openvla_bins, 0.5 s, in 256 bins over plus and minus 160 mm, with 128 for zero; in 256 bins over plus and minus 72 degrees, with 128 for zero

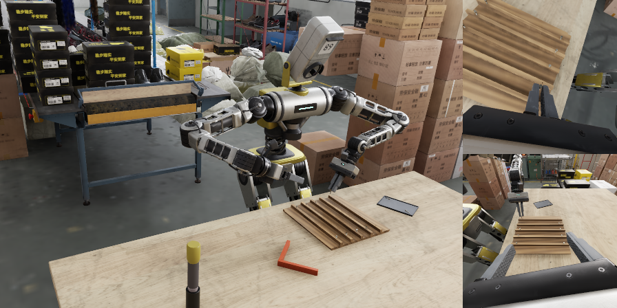R 199 79 1503, 75 28 59, 57 16 -80, 100. L 421 143 1811, -49 87 -3, -65 -35 67, 6. Base. Camera 897, 5 -92 -39

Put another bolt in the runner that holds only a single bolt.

128 128 128 128 128 128 232 115 141 132 122 129 133 0 128 128 128
